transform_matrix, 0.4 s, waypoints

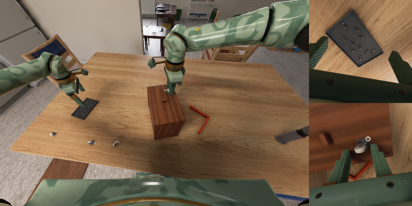R 498 -73 206, -1 0 -100, 99 15 -1, 36. L 531 414 109, 0 0 -100, -93 -38 0, 108. Base. Head 0 54. Camera 155 0 564, 59 0 -81, 0 -100 0
right matrix: -0.149 0.989 -0.006 0.498 0.989 0.149 0.003 -0.073 0.004 -0.005 -1.000 0.206; gripper: 0.036
left matrix: 0.380 -0.925 0.000 0.531 -0.925 -0.380 -0.003 0.414 0.003 0.001 -1.000 0.109; gripper: 0.108
base: 0.000 0.000 0.000
head: 0.000 0.941

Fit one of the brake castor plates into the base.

right matrix: -0.149 0.989 -0.006 0.499 0.989 0.149 0.003 -0.074 0.004 -0.005 -1.000 0.205; gripper: 0.030
head: 0.000 0.939
